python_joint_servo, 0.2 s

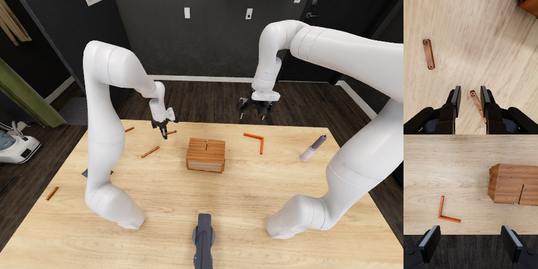R joints -10 14 -41 85 9 84 149, 420 -187 1115, 0 0 -100, 0 100 0, 85. L joints 24 33 21 104 -15 46 75, 495 259 869, -1 1 -100, -94 -34 0, 30. Camera -83 4 1581, 64 4 -77, 6 -100 0
right.servo_j([-0.178, 0.245, -0.718, 1.491, 0.161, 1.465, 2.601])
right.gripper.move(0.085)
left.servo_j([0.417, 0.574, 0.370, 1.818, -0.266, 0.805, 1.310])
left.gripper.move(0.030)

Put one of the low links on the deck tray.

right.servo_j([-0.178, 0.245, -0.717, 1.491, 0.161, 1.466, 2.600])
left.servo_j([0.392, 0.600, 0.357, 1.816, -0.289, 0.774, 1.319])
